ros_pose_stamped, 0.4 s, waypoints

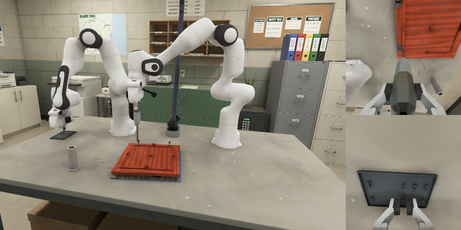R 203 -711 45, 0 0 -100, -99 -17 0, 10. L 310 -138 262, 1 0 -100, 98 17 1, 34. Camera 1290 263 494, -95 -20 -25, -21 98 3
right_pose: {position: {x: 0.2025, y: -0.7110, z: 0.0447}, orientation: {x: -0.766, y: 0.643, z: -0.001, w: 0.000}}
right_gripper: {position: 0.0103}
left_pose: {position: {x: 0.3100, y: -0.1379, z: 0.2621}, orientation: {x: 0.642, y: 0.766, z: 0.000, w: 0.004}}
left_gripper: {position: 0.0342}

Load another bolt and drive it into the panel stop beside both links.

right_pose: {position: {x: 0.2024, y: -0.7110, z: 0.0447}, orientation: {x: -0.765, y: 0.643, z: -0.001, w: 0.000}}
left_pose: {position: {x: 0.3072, y: -0.1381, z: 0.2520}, orientation: {x: 0.643, y: 0.766, z: 0.000, w: 0.003}}
left_gripper: {position: 0.0000}
